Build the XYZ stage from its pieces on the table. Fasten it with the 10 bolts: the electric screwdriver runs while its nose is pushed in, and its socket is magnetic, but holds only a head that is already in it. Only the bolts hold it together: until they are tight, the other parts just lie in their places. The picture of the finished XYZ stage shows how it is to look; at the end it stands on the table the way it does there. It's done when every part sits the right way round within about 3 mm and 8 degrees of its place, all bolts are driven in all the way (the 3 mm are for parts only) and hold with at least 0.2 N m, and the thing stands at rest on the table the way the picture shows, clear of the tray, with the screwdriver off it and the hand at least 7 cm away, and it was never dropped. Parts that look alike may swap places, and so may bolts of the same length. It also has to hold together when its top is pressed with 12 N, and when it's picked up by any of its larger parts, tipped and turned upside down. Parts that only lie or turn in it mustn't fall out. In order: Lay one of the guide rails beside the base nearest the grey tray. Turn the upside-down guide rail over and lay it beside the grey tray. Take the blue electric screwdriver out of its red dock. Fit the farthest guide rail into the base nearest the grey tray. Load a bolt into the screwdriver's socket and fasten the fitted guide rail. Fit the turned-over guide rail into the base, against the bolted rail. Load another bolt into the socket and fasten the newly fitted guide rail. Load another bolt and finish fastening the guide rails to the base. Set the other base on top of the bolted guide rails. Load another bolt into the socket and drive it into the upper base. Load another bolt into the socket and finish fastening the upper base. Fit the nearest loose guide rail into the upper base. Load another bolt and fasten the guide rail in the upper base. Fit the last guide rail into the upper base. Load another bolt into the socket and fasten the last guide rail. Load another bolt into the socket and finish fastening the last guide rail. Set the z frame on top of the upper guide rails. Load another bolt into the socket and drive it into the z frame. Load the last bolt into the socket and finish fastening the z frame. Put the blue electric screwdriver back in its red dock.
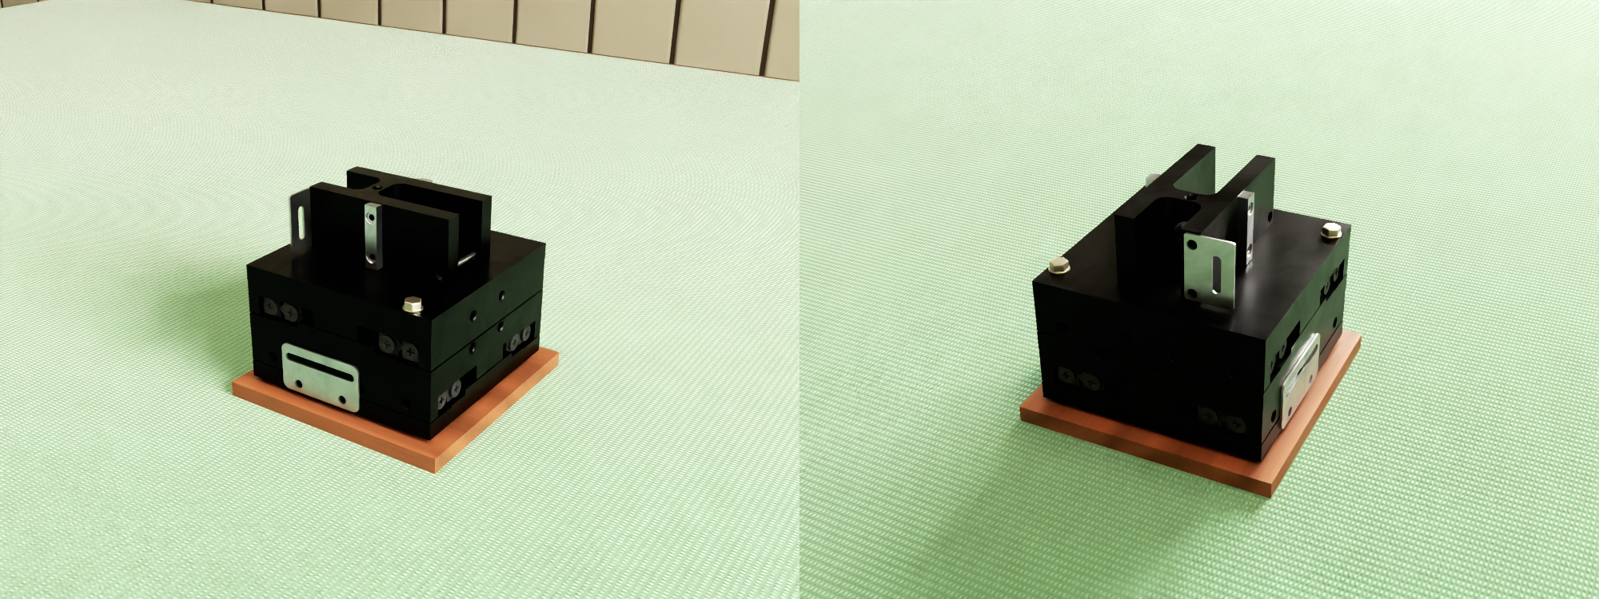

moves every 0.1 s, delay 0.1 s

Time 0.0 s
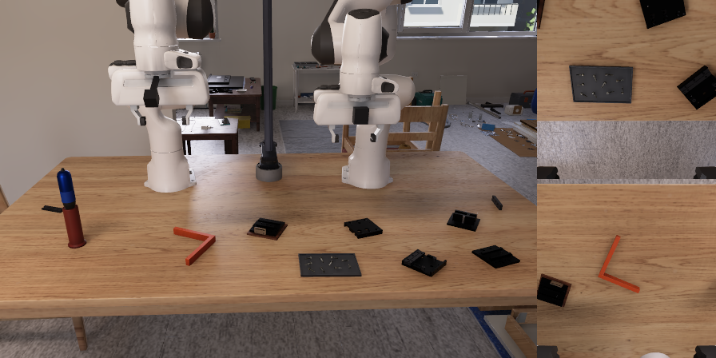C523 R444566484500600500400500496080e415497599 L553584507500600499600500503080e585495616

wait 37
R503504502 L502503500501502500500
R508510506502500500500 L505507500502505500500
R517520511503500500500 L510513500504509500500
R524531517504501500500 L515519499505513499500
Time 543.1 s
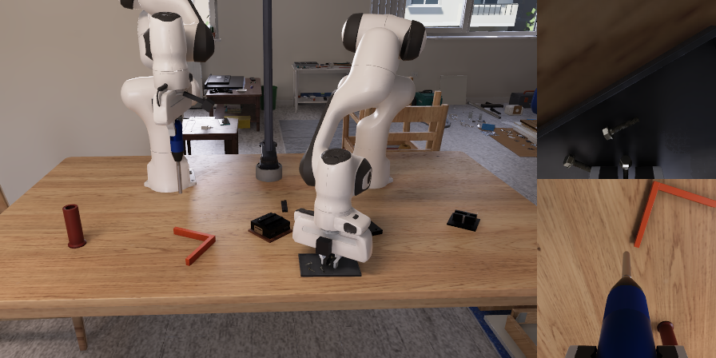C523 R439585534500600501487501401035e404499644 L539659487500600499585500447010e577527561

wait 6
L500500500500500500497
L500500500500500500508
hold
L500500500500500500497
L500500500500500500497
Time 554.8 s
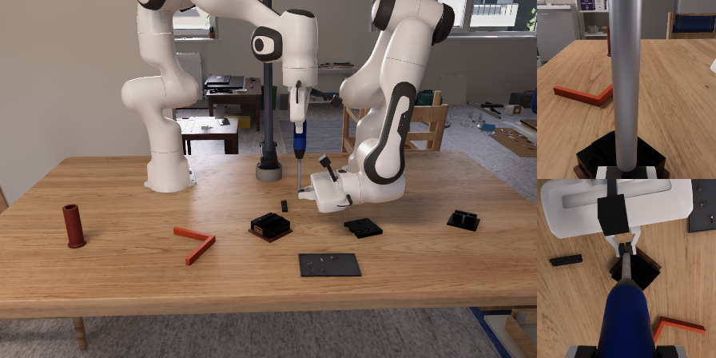C523 R521584535502600500487500401035e428498604 L521631535400508497497500600003e598515571

R499499501
hold
R500500500
R500501500
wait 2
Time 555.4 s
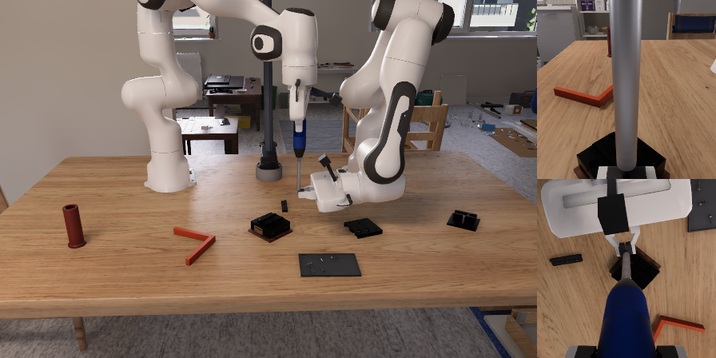C523 R521583535502600499487500401035e428498604 L521631535400508497497501600002e598515571

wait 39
L500500500500500500510
hold
hold
hold
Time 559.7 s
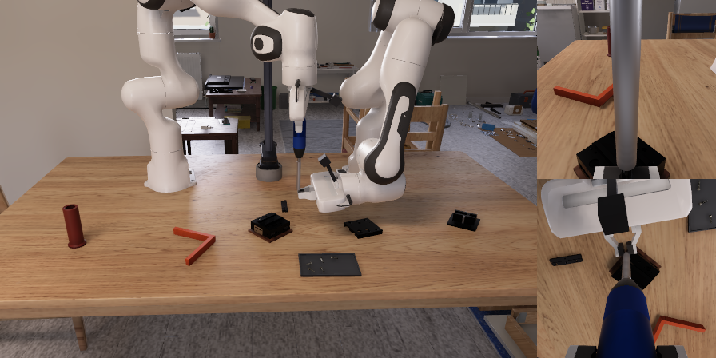C523 R521584535502600500487500401035e428498604 L521631535400508497497501600012e598515571

hold
hold
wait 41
R500497500
R500494500 L500501500
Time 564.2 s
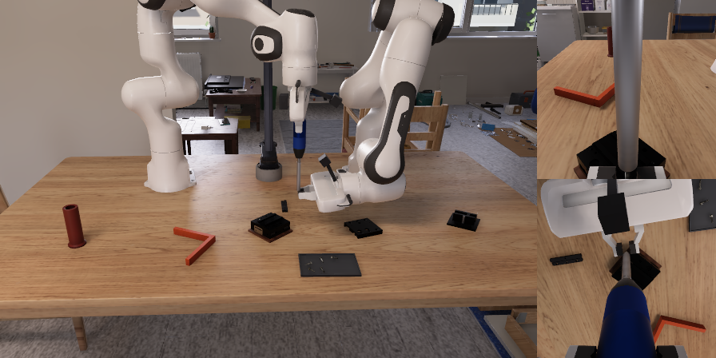C523 R521584535502600500487500401035e428498604 L521631535400508497497501600012e598515571

R500488500 L500503500
R500484500 L500504500
R496488497 L501505499500500498500
R491497494 L503507496500500494488
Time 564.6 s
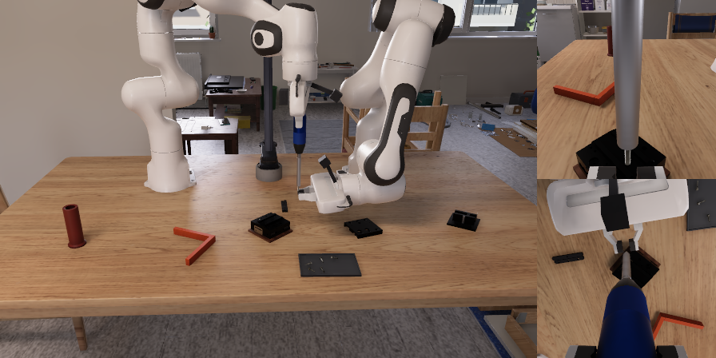C523 R521580535502600500487500401035e427497605 L521632535400508497497500600012e599516570

R483512488501501500500 L504509493501500489500
R476526483 L506510489501500485500
R471535480502500500500 L506509489500500485500
R471536481502500499500 L504507491500500488500
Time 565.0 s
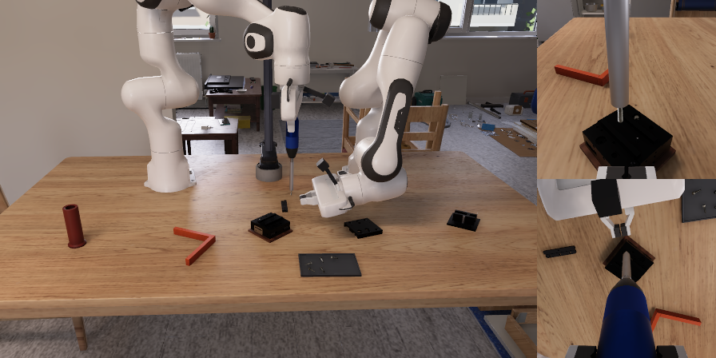C523 R514584530502600501486501401035e426497605 L523635532402522497497500600000e596514572

R476532485 L502504495500500492500
R483526490501500500500
R491517495
R497511498
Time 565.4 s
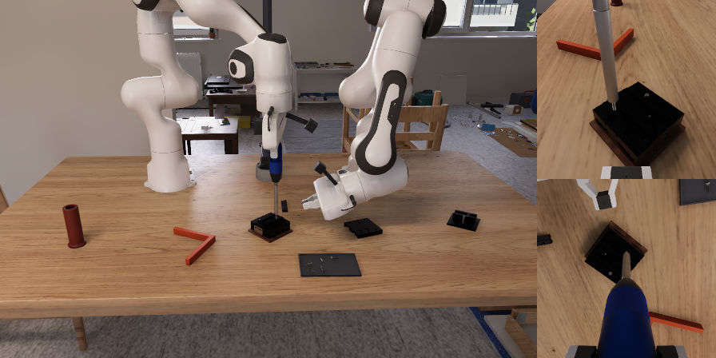C523 R504598524503600503487503401035e426498600 L524637529406533497497500600000e593512575

R501505501
hold
R500500500
hold
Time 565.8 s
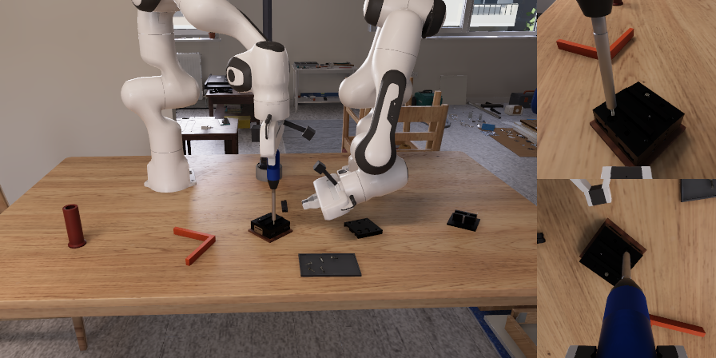C523 R504602523503600503487503401035e427499599 L524637529406533497497500600000e593512575

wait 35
R501500500
R501501499
R501503499
R500503499
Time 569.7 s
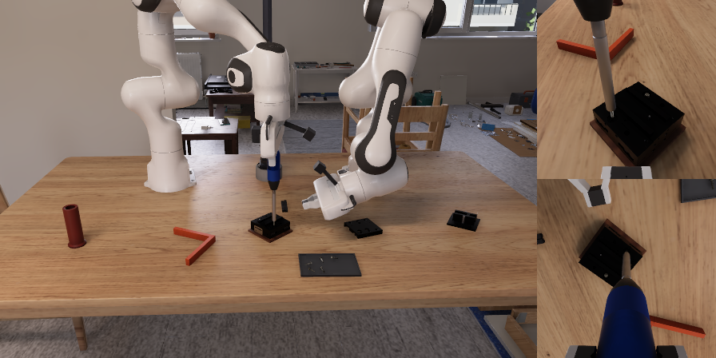C523 R504602523503600503487503401035e427499598 L524637529406533497497500600000e593512575

R500503500
R500503500
R500502500
R500501500
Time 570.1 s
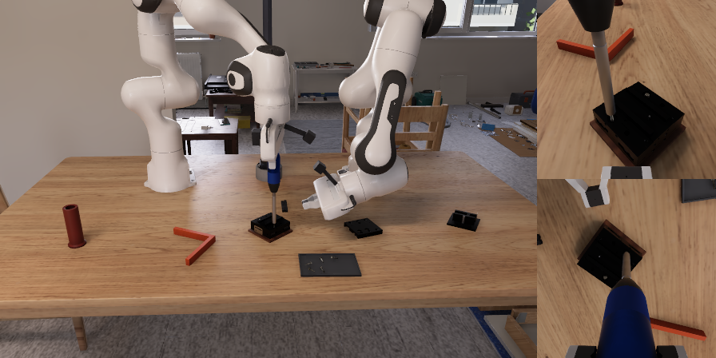C523 R504604523503600503487504401035e428499597 L524637529406533497497500600000e593512575

R499500499
hold
R500499498
R501499499
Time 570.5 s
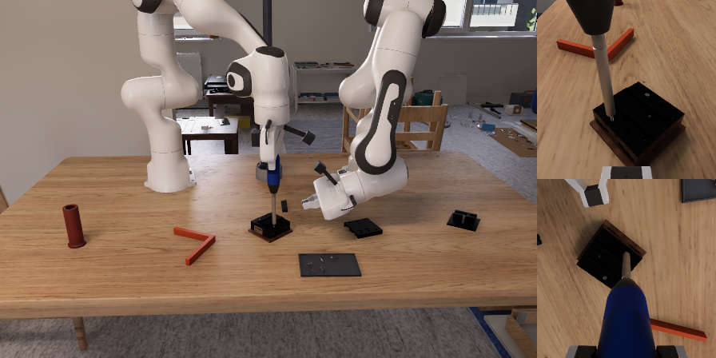C523 R504605522503600504487504401035e428499597 L524637529406533497497500600000e593512575

R502499500
R502499501
R501499502499500500500
R500499502
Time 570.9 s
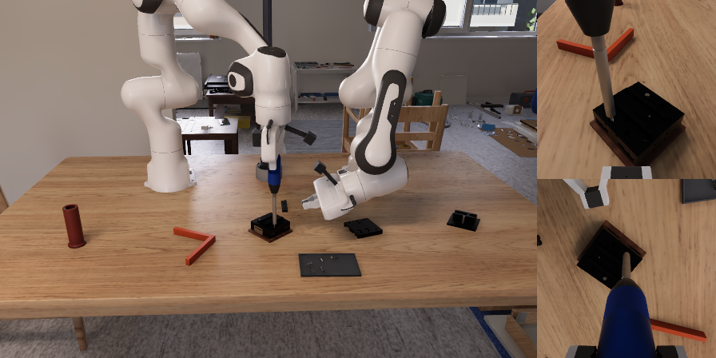C523 R504605523502600503487504401035e428500596 L524637529406533497497500600000e593512575

R500499502
R499499501
R498499500
R497499499
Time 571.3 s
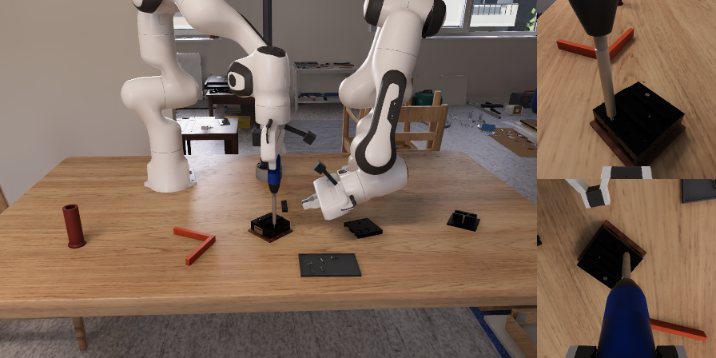C523 R504605523502600502487503401035e428499597 L524637529406533497497500600000e593512575

hold
R500500499
hold
R501501500
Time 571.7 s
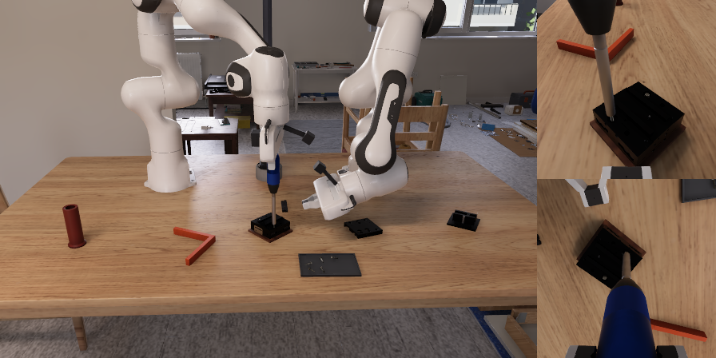C523 R504605523503600503486503401035e428499597 L524637529406533497497500600000e593512575

hold
hold
hold
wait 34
L498501500
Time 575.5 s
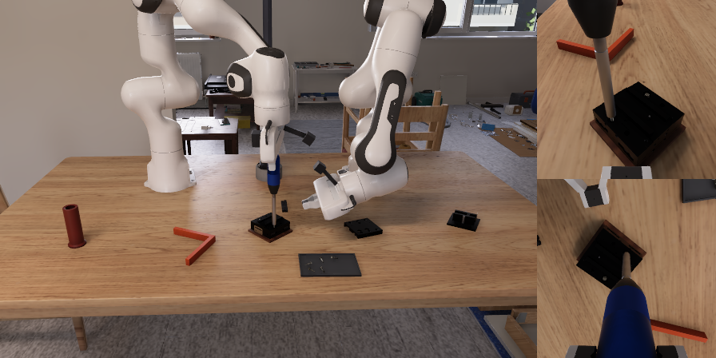C523 R504605523503600503486503401035e428499597 L524637529406533497497500600000e593512575

L495504500
L488507500
L481510499
L477512500
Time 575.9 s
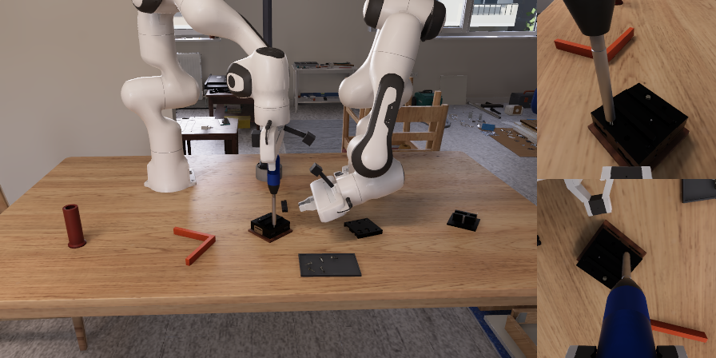C523 R504605523503600503486503401035e428499597 L520639529406533497497500600000e593514573

L477513500
L479513500
L482512499
L488509500
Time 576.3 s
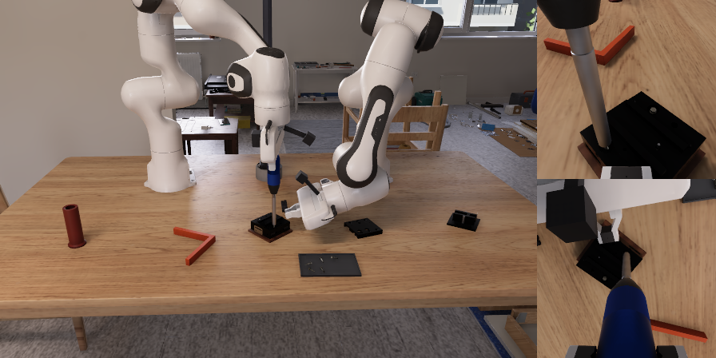C523 R504605523503600503487503401035e428499597 L511645529406533497497500600000e590519566

L495506500
L499504500
L499503500
L499502500
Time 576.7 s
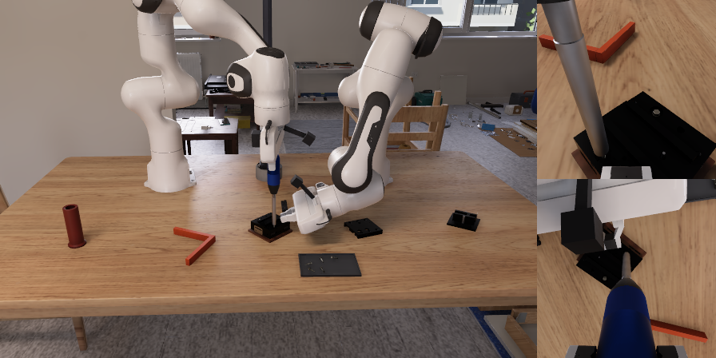C523 R504605523503600503486503401035e428499597 L509647529406533497497500600000e589522564

L500501500
L500501500
L500501500
L500501500
